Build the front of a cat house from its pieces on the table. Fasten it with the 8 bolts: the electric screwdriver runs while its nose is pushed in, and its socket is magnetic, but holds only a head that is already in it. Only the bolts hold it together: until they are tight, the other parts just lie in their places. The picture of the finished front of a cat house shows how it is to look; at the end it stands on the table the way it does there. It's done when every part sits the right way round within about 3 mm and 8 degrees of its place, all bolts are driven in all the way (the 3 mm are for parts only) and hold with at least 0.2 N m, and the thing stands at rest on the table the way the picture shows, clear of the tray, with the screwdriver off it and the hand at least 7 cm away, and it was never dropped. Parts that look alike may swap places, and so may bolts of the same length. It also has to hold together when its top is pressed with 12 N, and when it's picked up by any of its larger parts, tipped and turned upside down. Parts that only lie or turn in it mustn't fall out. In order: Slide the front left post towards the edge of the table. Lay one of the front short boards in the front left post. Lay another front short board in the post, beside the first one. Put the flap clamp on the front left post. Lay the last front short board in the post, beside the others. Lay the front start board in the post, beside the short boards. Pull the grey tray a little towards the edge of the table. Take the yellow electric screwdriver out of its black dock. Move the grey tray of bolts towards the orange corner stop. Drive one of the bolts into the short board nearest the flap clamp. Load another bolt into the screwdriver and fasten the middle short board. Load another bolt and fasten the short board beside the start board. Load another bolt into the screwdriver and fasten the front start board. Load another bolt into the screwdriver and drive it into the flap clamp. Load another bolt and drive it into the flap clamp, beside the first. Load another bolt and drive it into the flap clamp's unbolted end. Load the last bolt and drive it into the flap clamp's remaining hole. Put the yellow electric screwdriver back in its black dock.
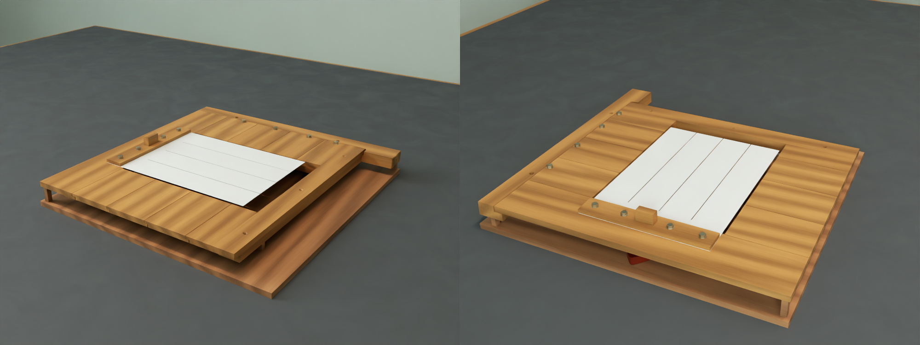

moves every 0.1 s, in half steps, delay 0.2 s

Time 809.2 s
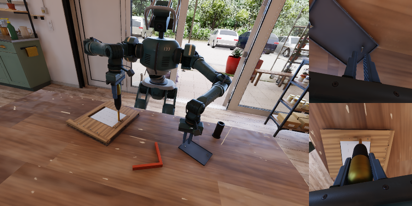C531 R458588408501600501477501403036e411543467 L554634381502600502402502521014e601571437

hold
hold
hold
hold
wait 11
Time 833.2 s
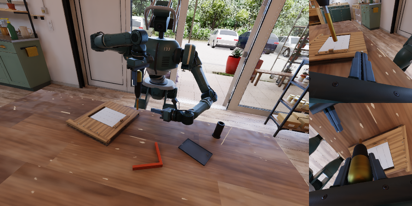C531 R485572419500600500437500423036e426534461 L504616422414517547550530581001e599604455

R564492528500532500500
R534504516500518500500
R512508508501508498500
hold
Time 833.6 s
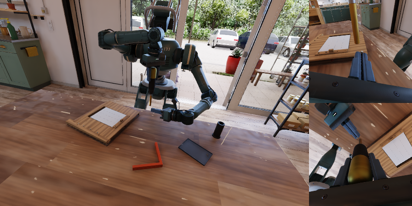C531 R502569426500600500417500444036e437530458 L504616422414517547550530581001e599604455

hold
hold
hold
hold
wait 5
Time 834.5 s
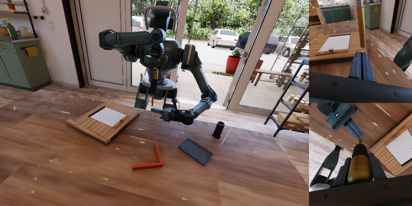C531 R503571427501600501415501447036e437531458 L504616422414517547550530581001e599604455

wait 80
R501498498
R502500490
R504502486
R503504493
R501506498
R500508500
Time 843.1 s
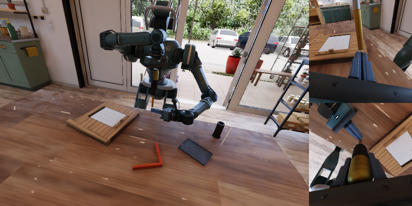C531 R504571425501600501415501447036e438531457 L504616422414517547550530581001e599604455

R500506500
R502502501 L500498500
R503502504
R502502505
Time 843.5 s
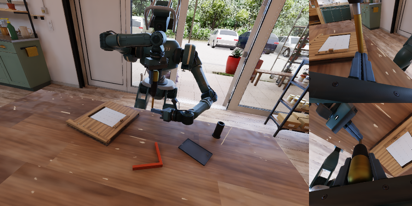C531 R504573425501600501415501447036e438532457 L504616422414517547550530581001e599604455

R502502505 L500496500503500499500
L499496502511500494500
R501502503500500500500 L501498503521500488500
L502498501526500486500
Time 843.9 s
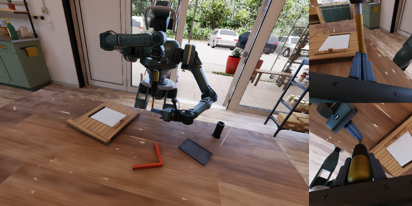C531 R504573425500600500415500447036e438532457 L504616422414518548551528581001e600604455

L502496501527500484500
R500502500 L499496502525500485500
R499502497503488499500 L501496503521500488500
R499502497501452498500
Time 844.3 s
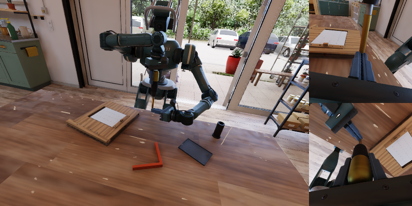C531 R504573426500600500415500447036e438532457 L504617423416519551553507584001e599603454

R499502497501416498500 L500498500
R501502498500398500500
R501502498500394500500
R503500499500390500500e498500499
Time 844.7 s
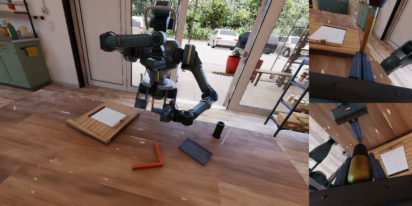C531 R504573425500600500436500423036e438533457 L504617423417518552553499585002e599602453

R502500501499402497500e496486505
R502500501499444497500
R502500501499494497500
R503498499499548497500
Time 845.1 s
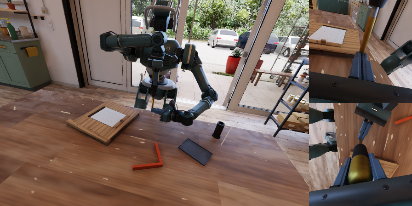C531 R505574425499600501511501401036e439533457 L504617423417518552553499585001e599602453

R503500499499574497500
R501500498501554498500
hold
hold
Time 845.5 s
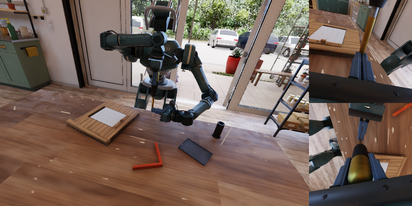C531 R505573425499600501479501402036e439531457 L504617423417518552553499585001e599602453

hold
hold
R502500501
hold
hold
R502500501499500497500
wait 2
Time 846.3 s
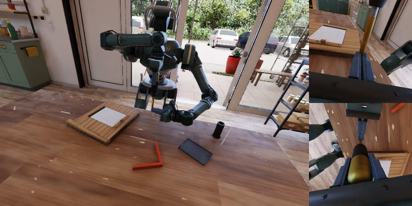C531 R505573425499600501476501403036e439531457 L504617423417518552553499585001e599602453

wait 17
L499500502500500500514
L499500502500500500513
hold
L500498500
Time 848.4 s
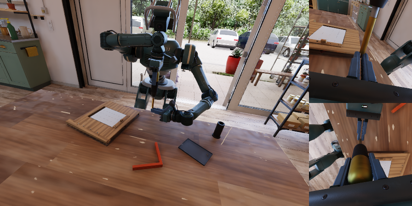C531 R505573425500600501476501403036e439531457 L504617423417518552553499585009e599602453

R490496502 L509498495
R474492508 L524498487497500496500
R450498508 L543502469485502491500
R425508500 L559510450469504481500
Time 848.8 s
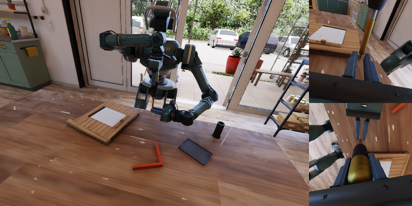C531 R504574425500600501476501403036e438532457 L505616422417518553553499585014e599602453

R409518491 L569516437461506475500
R405520486500498500500 L574518435456508471500
R402520483 L578520433455510468500
R405516482 L578520433455514468500
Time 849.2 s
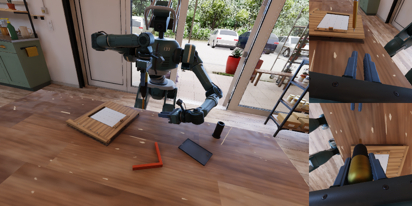C531 R488576424501600500476501403036e426534461 L518618412423541548557510582014e603596449

R414518482 L576520432457516469500
R424520482 L576520432458516467500
R445526485e469510519 L579518431459516465500
R468530492 L582516428459518465500
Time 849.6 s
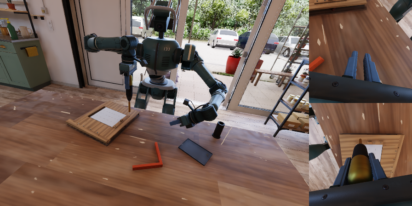C531 R469581420501600500477500403036e413538467 L534621398440571537568520571014e605586444

R488528497 L585516427462520464500
R497520501500498500500 L580520427466522464500
R502508501 L579522426468522465500
L577526430471522469500
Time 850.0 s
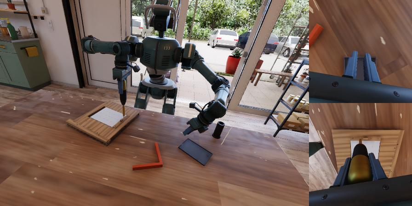C531 R463587419500600500477500403036e408541470 L550624384465591521582519555014e604578441

R502498501 L575530434473520472500
L572532436477520474500
L560530447482516476500
L541522460486512482500
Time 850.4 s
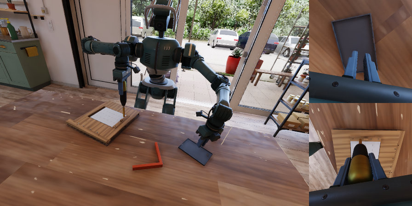C531 R463588419501600500477500403036e408542470 L566630370488599506592509538014e601573437

L525516474492508489500
L510508489495504496500
hold
hold
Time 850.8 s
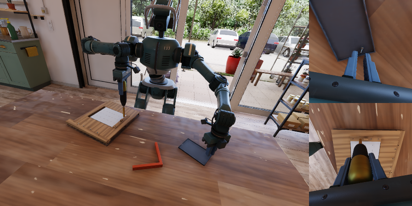C531 R463588419501600500477500403036e408542470 L574634363499600499595501530014e597572435

hold
hold
hold
hold
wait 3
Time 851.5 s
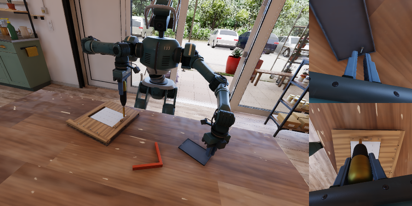C531 R463588419501600500477500403036e408542470 L574634363499600498595501530014e597573435

hold
hold
hold
hold
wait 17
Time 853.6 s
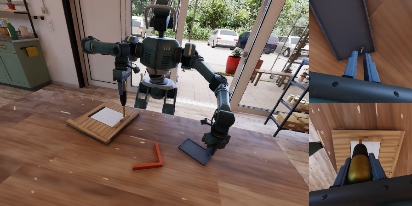C531 R463588419501600500477500403036e408542470 L574634363499600498595501530014e597573435

hold
hold
hold
hold
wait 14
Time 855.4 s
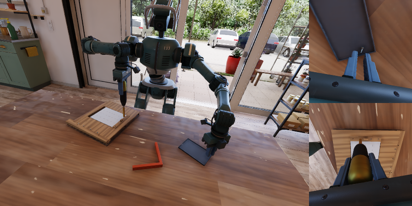C531 R463588419501600500477500403036e408542470 L574634363499600498595501530014e597573435

hold
hold
hold
hold
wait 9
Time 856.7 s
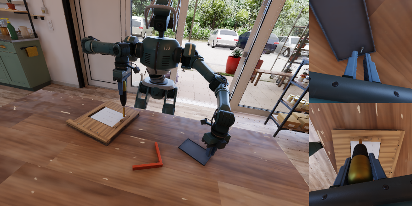C531 R463588419501600500477500403036e408542470 L574634363499600498595501530014e597573435

hold
hold
hold
hold
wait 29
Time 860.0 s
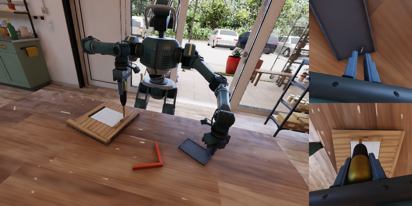C531 R463588419501600500477500403036e408542470 L574634363499600498595501530014e597573435

hold
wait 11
L500500500500500500492
R499498502 L502506501500504500500
R499500502 L502514501499508502500
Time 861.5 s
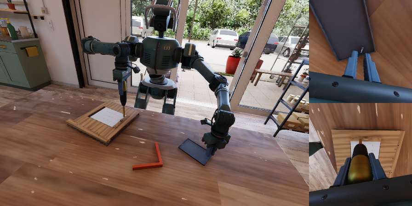C531 R463588419501600500477500403036e408542470 L574634363499600498595501530014e597573435

R500502500 L502518501499508502500
R500504500 L502516501500506500500
R500504500 L499510502
L498504508
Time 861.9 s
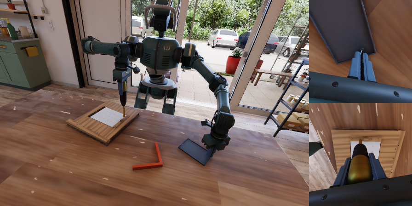C531 R463588419501600500477500403036e408542470 L574637363499600498597502526003e597574436

R500502500 L498500510
R502502501 L499500513
R500502500 L497500512
L499500513
